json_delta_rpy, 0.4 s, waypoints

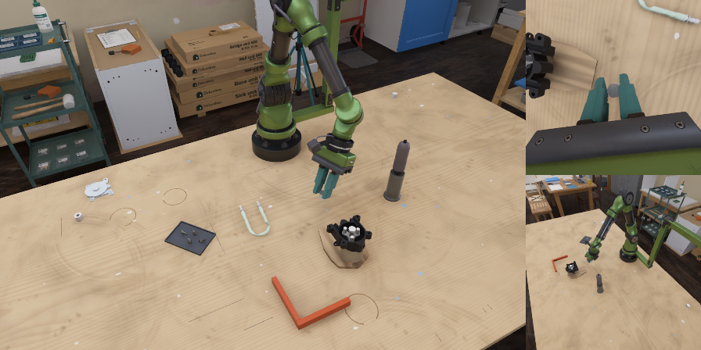R 348 -37 93, 13 -37 -92, -94 -35 0, 19. Camera 960 -464 783, -70 30 -65, 42 90 -4

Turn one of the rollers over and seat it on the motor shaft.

{"arm": {"position": {"x": 45.9, "y": -6.5, "z": 44.9}, "rotation": {"roll": 0.7, "pitch": -0.2, "yaw": 10.6}, "grip": 0.10}}
